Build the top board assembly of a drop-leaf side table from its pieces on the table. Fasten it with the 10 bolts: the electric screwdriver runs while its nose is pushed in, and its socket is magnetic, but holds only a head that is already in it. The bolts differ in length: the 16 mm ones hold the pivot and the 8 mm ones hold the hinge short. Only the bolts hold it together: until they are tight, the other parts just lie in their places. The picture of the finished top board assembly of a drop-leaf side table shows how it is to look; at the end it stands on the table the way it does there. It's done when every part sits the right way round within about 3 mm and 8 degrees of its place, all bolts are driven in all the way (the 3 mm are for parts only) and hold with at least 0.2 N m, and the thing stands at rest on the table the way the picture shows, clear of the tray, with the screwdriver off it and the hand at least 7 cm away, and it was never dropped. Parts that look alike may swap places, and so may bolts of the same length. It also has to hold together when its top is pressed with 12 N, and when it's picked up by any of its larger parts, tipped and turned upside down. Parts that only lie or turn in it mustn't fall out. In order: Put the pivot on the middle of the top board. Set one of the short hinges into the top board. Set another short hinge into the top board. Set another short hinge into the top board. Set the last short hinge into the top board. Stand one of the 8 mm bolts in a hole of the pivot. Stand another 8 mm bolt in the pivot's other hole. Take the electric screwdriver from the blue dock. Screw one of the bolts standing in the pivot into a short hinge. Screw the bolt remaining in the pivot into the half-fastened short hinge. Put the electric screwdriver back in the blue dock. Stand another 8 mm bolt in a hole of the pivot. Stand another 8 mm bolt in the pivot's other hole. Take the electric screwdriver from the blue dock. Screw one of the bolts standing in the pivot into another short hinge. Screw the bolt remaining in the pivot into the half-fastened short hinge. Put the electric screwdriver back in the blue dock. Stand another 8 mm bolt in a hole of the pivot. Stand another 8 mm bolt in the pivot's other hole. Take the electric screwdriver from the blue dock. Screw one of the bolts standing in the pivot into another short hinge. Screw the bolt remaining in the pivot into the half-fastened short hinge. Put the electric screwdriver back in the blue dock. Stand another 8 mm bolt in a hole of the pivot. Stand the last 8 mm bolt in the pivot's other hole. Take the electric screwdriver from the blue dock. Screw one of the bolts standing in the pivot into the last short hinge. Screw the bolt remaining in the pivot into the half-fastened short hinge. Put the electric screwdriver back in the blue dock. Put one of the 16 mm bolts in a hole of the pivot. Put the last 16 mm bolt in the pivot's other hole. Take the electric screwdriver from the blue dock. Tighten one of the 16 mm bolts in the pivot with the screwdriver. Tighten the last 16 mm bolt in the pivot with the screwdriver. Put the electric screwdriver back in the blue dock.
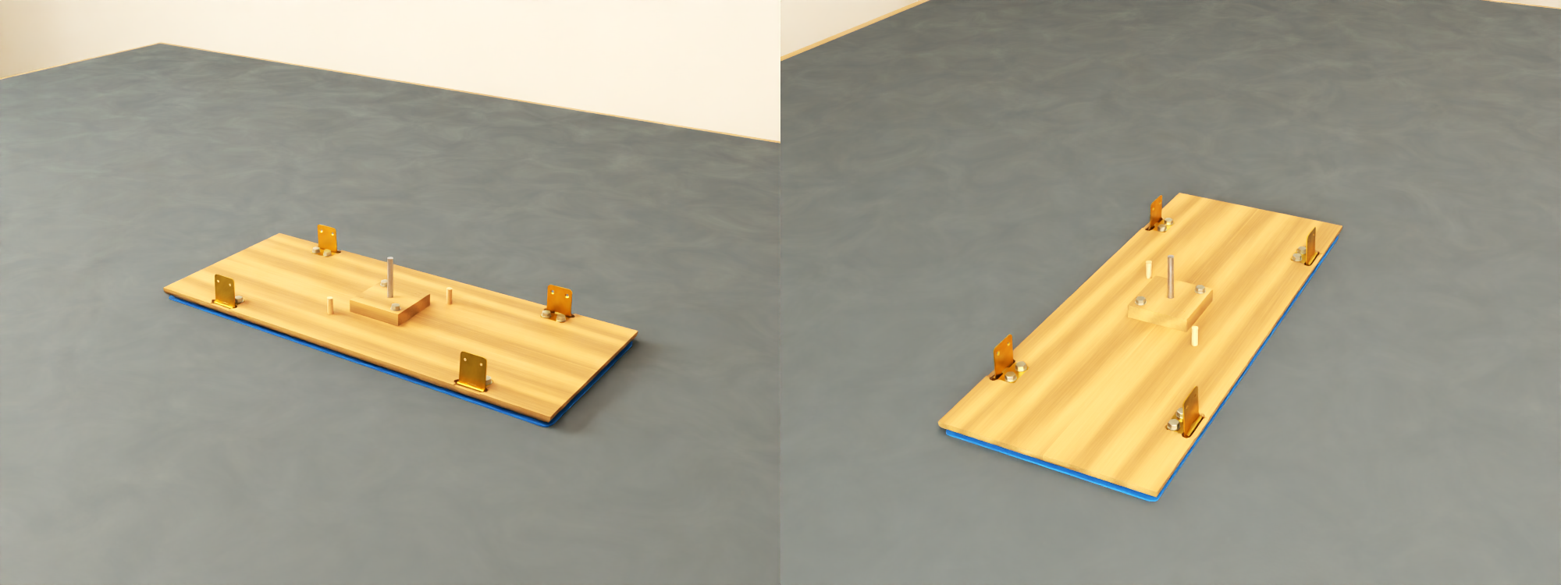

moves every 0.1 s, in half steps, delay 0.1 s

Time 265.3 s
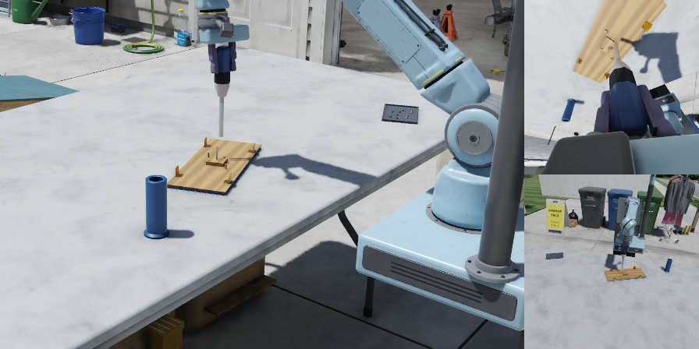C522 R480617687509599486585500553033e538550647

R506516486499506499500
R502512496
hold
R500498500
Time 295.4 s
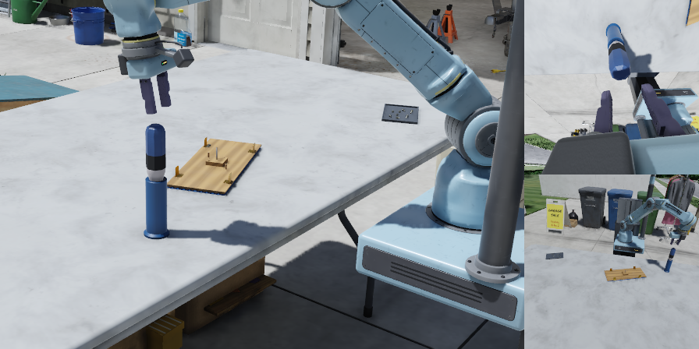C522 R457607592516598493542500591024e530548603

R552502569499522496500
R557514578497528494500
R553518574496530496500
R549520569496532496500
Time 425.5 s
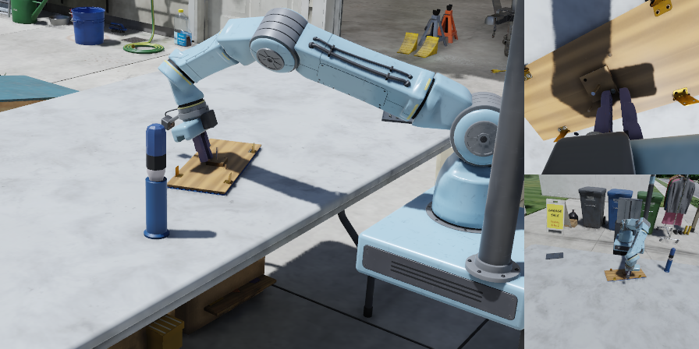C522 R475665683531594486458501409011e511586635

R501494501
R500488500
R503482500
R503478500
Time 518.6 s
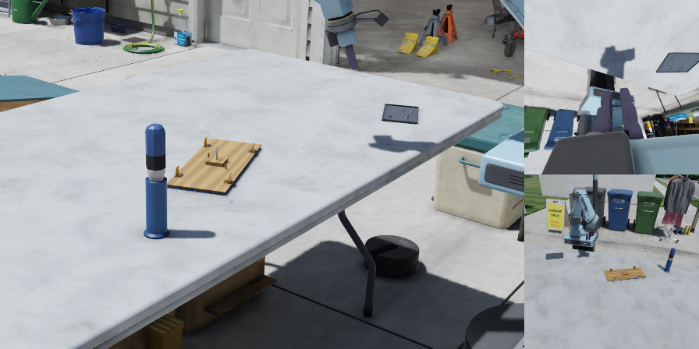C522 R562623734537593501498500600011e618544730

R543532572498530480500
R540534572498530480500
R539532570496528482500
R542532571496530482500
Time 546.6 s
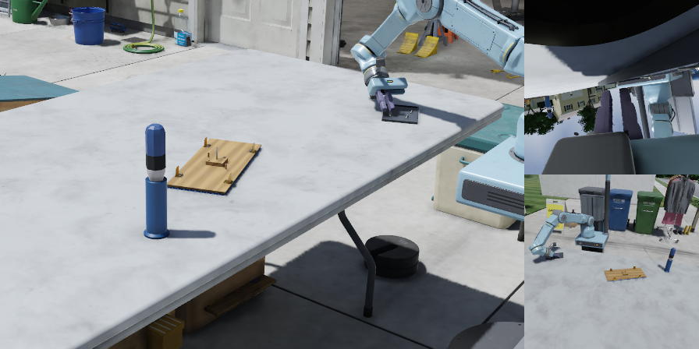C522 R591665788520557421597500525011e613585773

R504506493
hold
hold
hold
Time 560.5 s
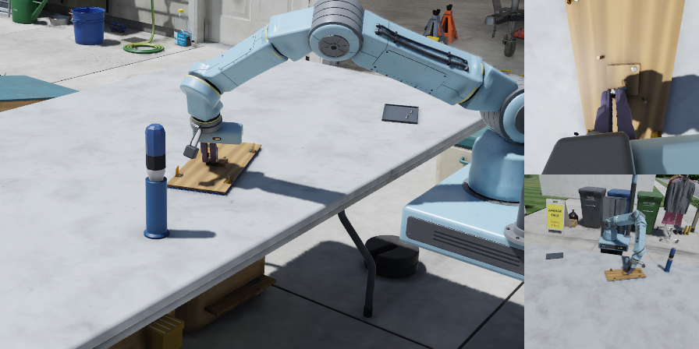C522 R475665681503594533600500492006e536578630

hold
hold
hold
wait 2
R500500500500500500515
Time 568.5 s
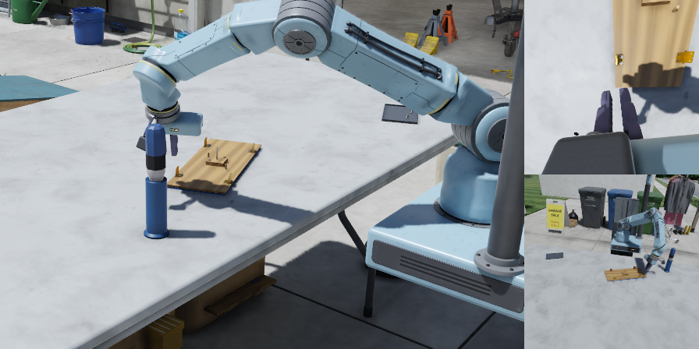C522 R455652655503594533600500492011e520570603

hold
hold
hold
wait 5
R500492500
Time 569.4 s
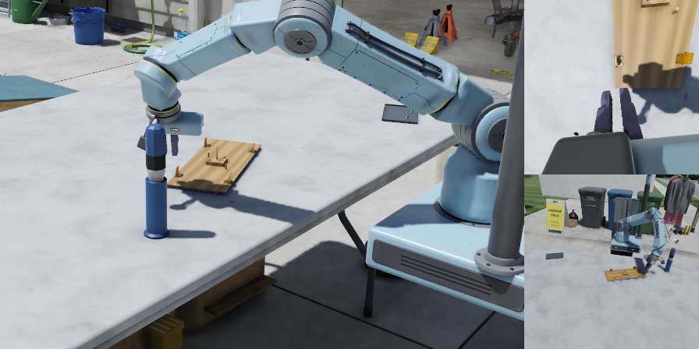C522 R455652655503594533600500492011e520570603

R499470496497498500500
R499444490493494501500
R499422482490492501500
R498414469486488500500
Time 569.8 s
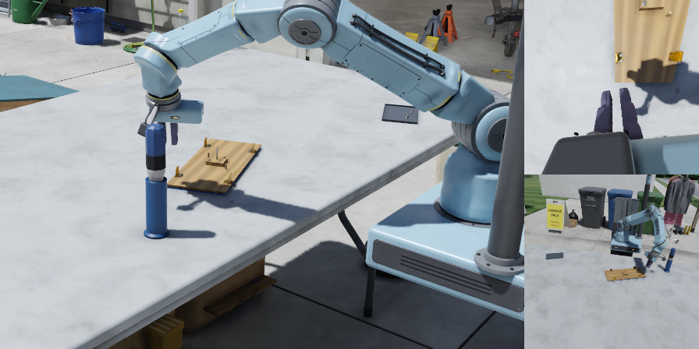C522 R455643653502595530600500495011e522566604

R497422445483486500500
R498438428482486501500
R495450416480484499500
R494462418479484498539
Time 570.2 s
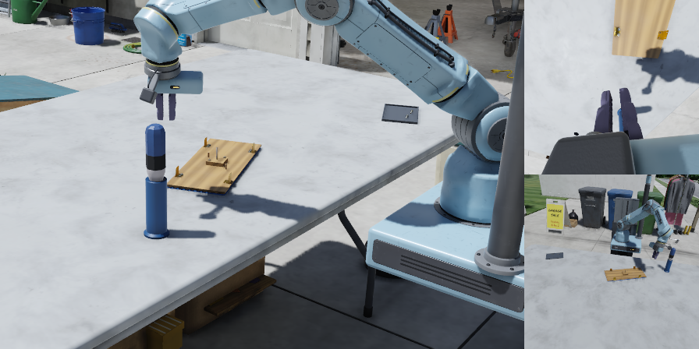C522 R455627640499598518600500505011e529556605

R491464415479484498500
R491460412479484498500
R493460413480484497500
R493462413480484497500
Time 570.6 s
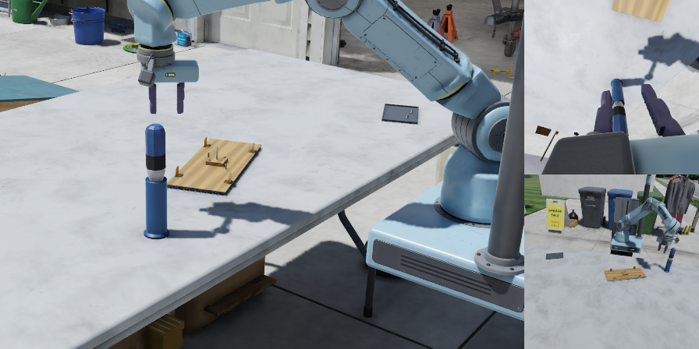C522 R454619622500600502598500517046e532553603

R495460414480484497500
R497460418483486497500
R496466426486488497500
R495474433489490497500
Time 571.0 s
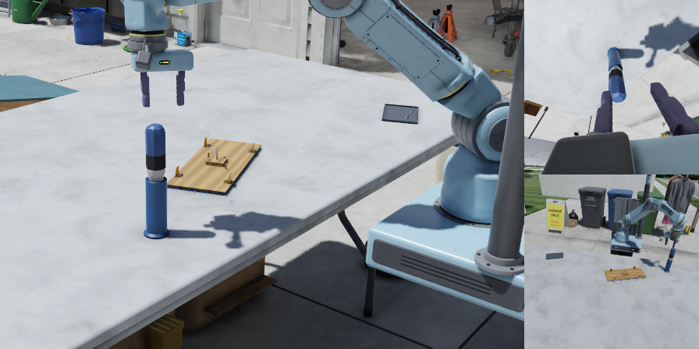C522 R453609601503599488596500529050e532553601

R496490446492494497500
R497504459494496497500
R495518477
R496524493
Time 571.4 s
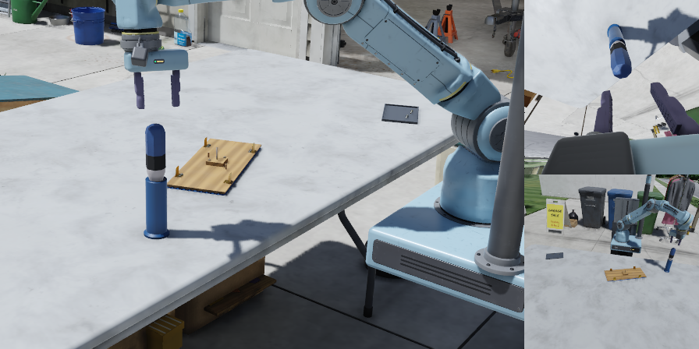C522 R452609592506599485595500532050e531555599

R500516500
R501504501
hold
hold
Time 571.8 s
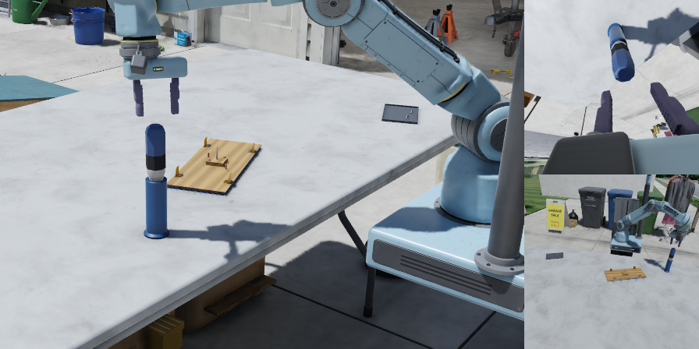C522 R452611592506599484595500532050e530556598

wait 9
R500510503499498501500
R503528506499496501500
R501546507500496500500
R499554501
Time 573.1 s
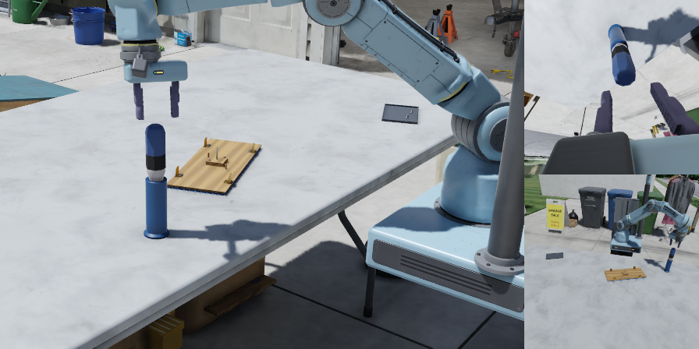C522 R452614593505599484594500534050e530555599

R497554500500498500500
R500546500
R501540501
R501530499
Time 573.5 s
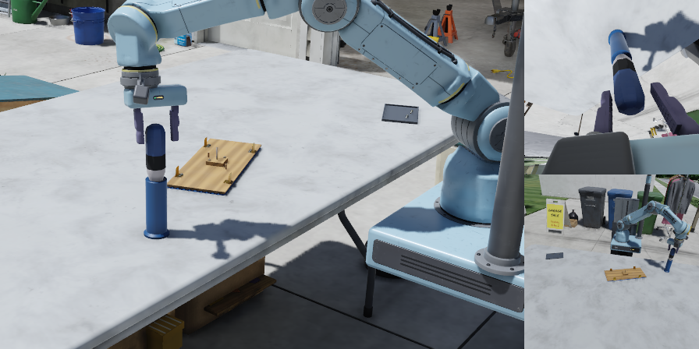C522 R452626593506599484594500535050e528558598

R500518497
hold
hold
hold
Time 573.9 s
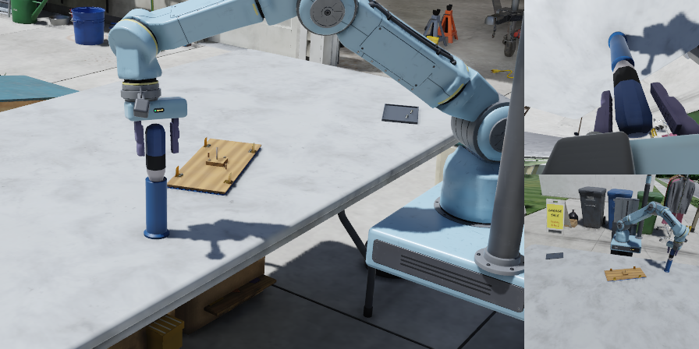C522 R452630593506599484594500535050e528559598

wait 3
R501500501500500500460
R503500500500500500460
R504500502500500500460
R504502502500500500490
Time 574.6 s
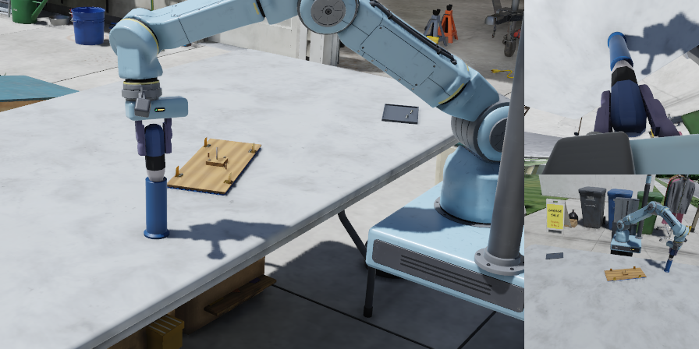C522 R453630593506599484594500535034e528558598

R501502499500500500490
R499500499500500500490
R499500499499500501490
R499500499499500501490
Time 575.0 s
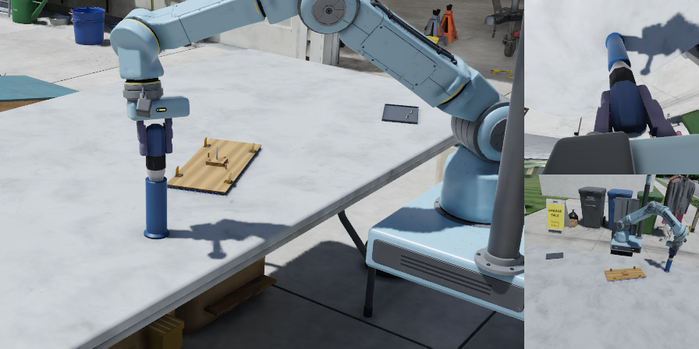C522 R453630593507599484594499535033e528558598

hold
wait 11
R499498499
R497476500
R497448500
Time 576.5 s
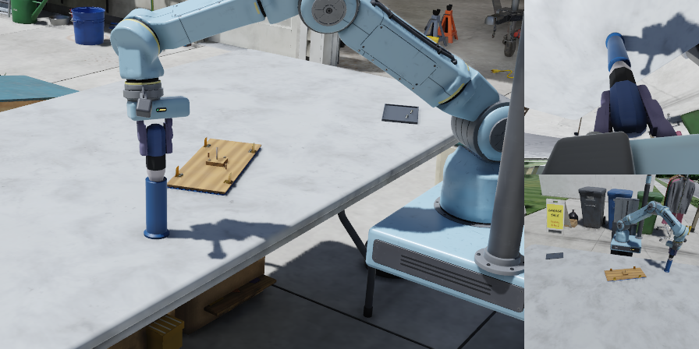C522 R453630593507599484594499535033e528558598

R499416501
R499400501
R500396503
R501400507
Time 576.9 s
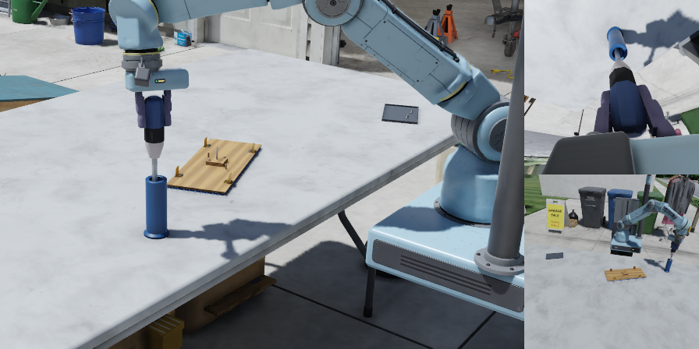C522 R453614593506599484594500535033e531555599

R508426529500502500500
R514456556500506500500
R519486581500508500500e516476526
R521508595500508500500
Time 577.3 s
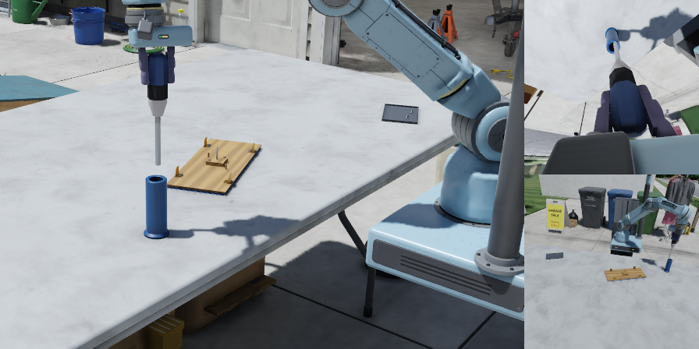C522 R455598602505599484595500532033e534550605

R524520598500510500500
R527522598501510499500
R528520597501510499500
R524520598500512500500
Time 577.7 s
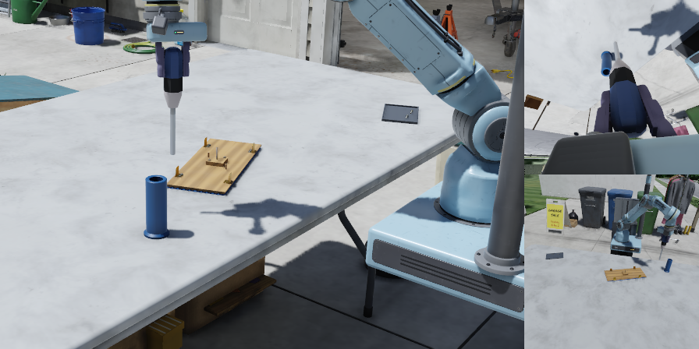C522 R459602621504599483596500526033e536547611

R520522600500512500500
R516526601501512499500
R517526600501510499500
R520524600500510500500
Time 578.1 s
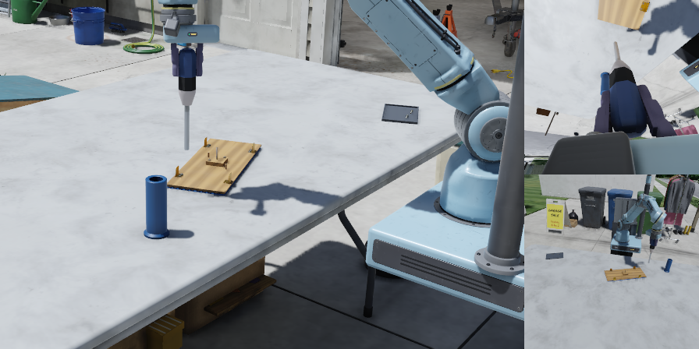C522 R463607643503599483598500518033e536546621

R521520595500510500500
R520514588500510500500
R519510581500508500500
R518512577500506500500
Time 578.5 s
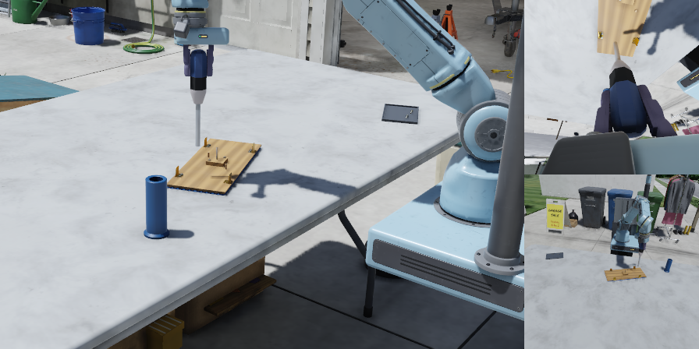C522 R468612666502599483600500510033e536550634

R515514563501504499500
R514514553501504499500
R510518537
R508522523500502500500
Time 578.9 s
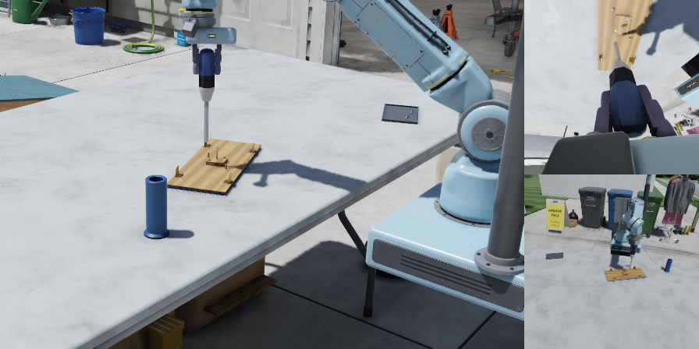C522 R470615678501599483600500507033e535552640

R503514509
hold
R500498500
hold
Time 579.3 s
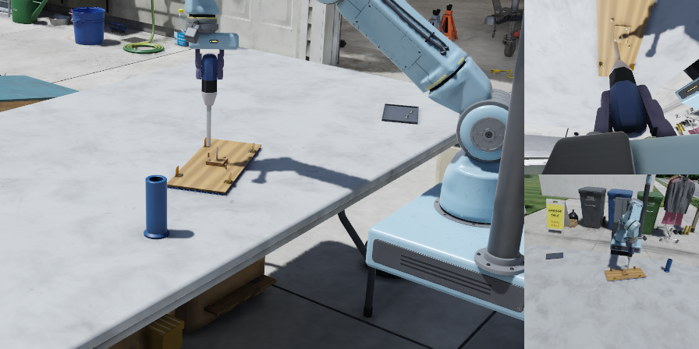C522 R471618681501599483600500506033e535554642

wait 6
R500500500
R501506499
R501510499
R500510497
R500512497
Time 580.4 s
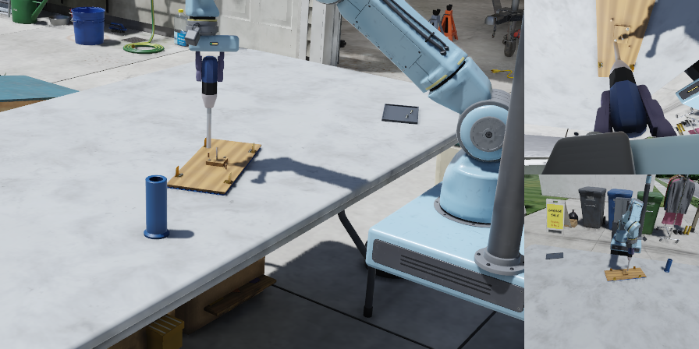C522 R471620681501599483600500506033e534554641

R501512499
R501512499
R503510497
R502510496
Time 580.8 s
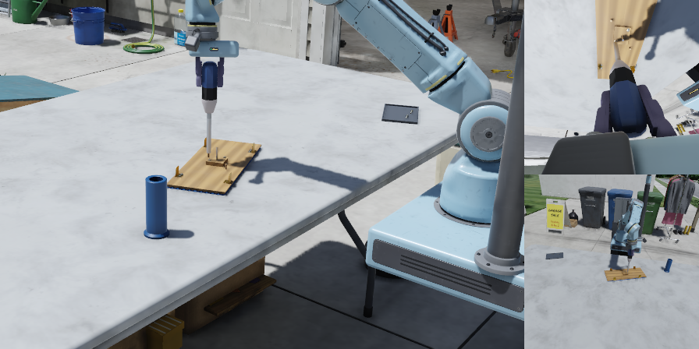C522 R472623681501599483600500506033e534554641

R501510499
R501512499
R501512499
R500512497
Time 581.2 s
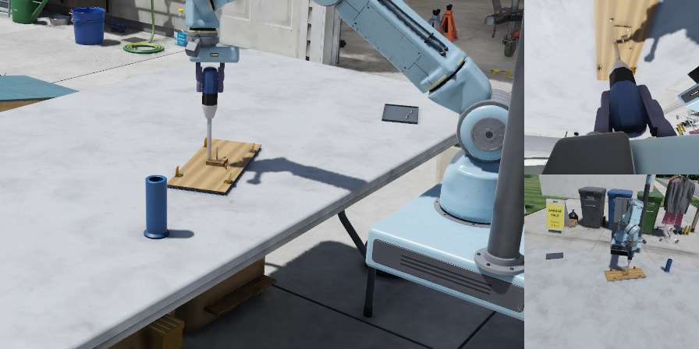C522 R472626680501599483600500506033e534554641

R500498500
hold
hold
hold
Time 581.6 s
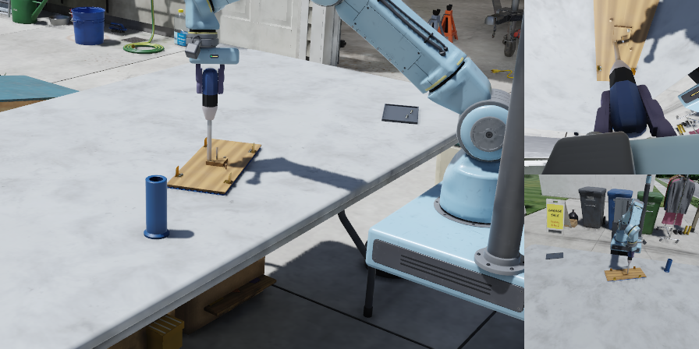C522 R472626680501599483600500506033e533555641

hold
hold
hold
hold
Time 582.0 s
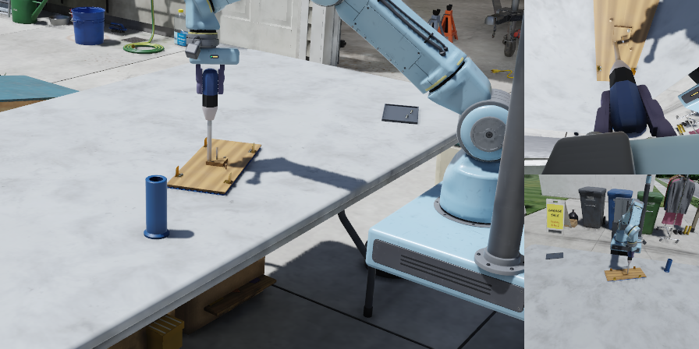C522 R472626680501599483600500506033e533555641

R500504500
R500506500
R500510500
hold
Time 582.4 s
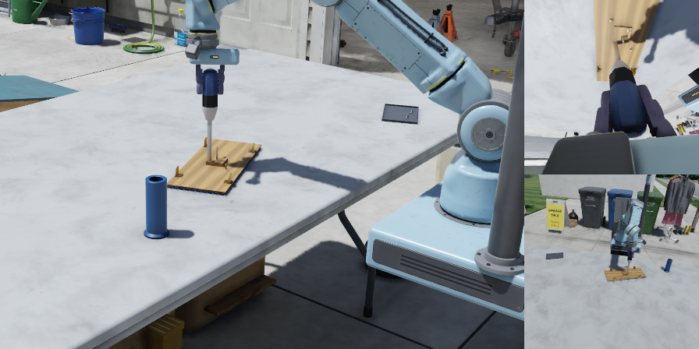C522 R472627680501599483600500506033e533555641

R500498500
hold
hold
hold
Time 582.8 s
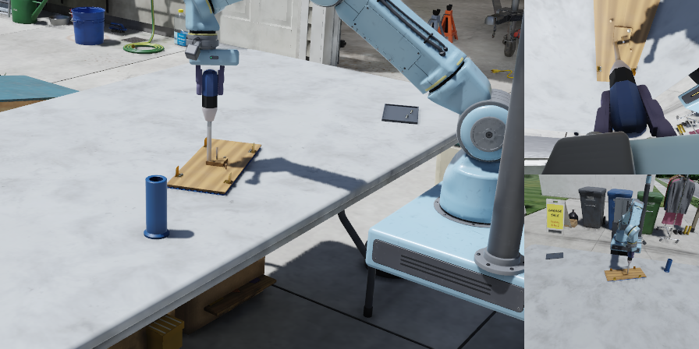C522 R472627680501599483600500506033e533555641

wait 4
R500494500
R500490500
R500488500
R500488500
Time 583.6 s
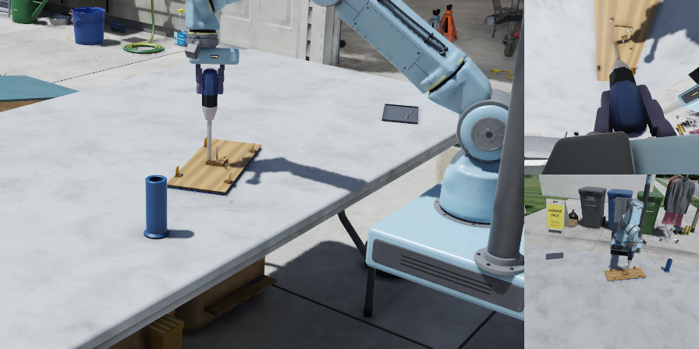C522 R472626680501599483600500506033e533555641

R500488500
R501488501
hold
hold
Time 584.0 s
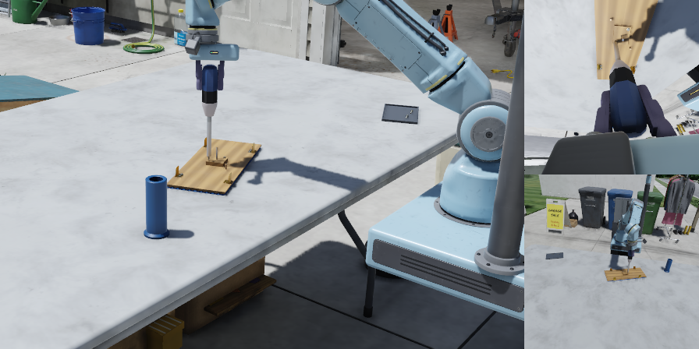C522 R472624680501599483600500506033e534554641

hold
hold
Re504498507
hold
hold
